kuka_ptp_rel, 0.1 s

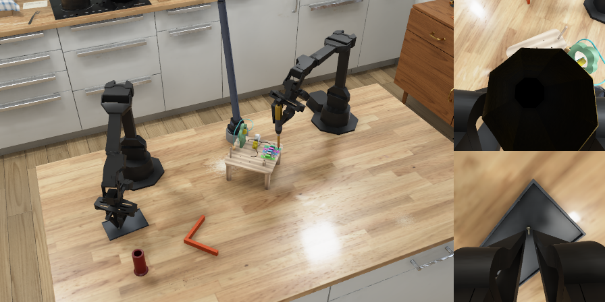R joints -26 4 128 0 48 -168, 334 -603 17, 0 0 -100, -61 -79 0, 9. L joints 62 1 90 5 63 -9, 260 60 238, 14 -42 -90, -94 -34 1, 28. Camera 1589 -671 1310, -73 28 -63, 37 93 -1

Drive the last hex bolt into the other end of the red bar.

R: PTP_REL {A1 0.00, A2 0.13, A3 0.00, A4 0.00, A5 -0.04, A6 0.00}
R: GRIP(6.7)
L: PTP_REL {A1 0.00, A2 -0.06, A3 0.15, A4 0.00, A5 -0.11, A6 0.00}
L: GRIP(22.6)
